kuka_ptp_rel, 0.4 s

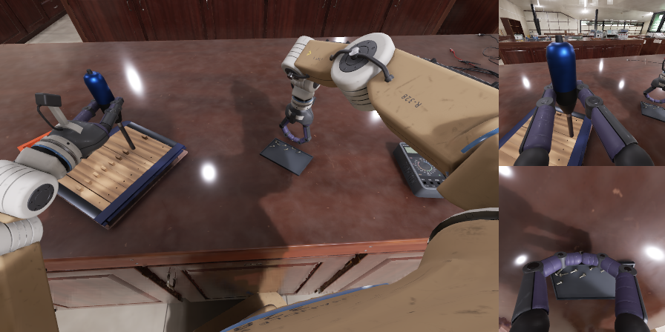R joints 90 22 -134 29 -62 37 -93, 515 -432 9, 0 0 -100, -94 -35 0, 0, tips 0 -8 129, 0 6 130. L joints 29 -10 -5 101 -39 -41 110, 580 19 265, 78 -62 -9, -62 -78 4, 23, tips 0 -6 151, 0 -45 156. Torso joints 438. Base. Head -28 50. Camera 96 -38 542, 56 -30 -77, -47 -88 0

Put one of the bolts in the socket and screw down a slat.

R: PTP_REL {A1 1.49, A2 0.85, A3 1.27, A4 1.87, A5 -1.54, A6 -1.36, A7 -0.44}
L: GRIP(8.0)
